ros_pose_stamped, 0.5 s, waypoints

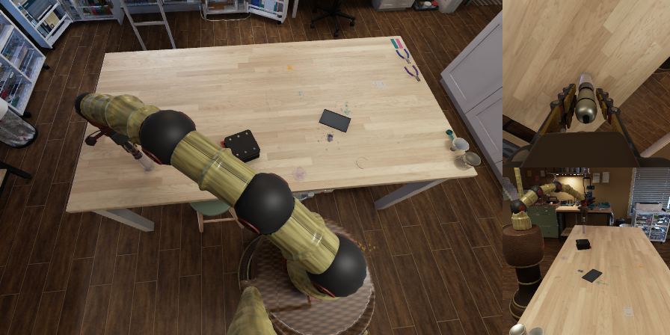R 532 633 155, 0 0 -100, -76 -65 0, 44. Base. Camera 38 195 979, 41 -4 -91, -9 -100 1
pose: {position: {x: 0.5321, y: 0.6333, z: 0.1549}, orientation: {x: 0.907, y: -0.420, z: -0.002, w: 0.001}}
gripper: {position: 0.0435}
base: {forward: 0.0000, left: 0.0000, turn_left: 0.000}

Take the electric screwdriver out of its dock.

pose: {position: {x: 0.5321, y: 0.6333, z: 0.1549}, orientation: {x: 0.905, y: -0.425, z: -0.001, w: 0.002}}
gripper: {position: 0.0000}
base: {forward: -0.0001, left: -0.0006, turn_left: 0.000}
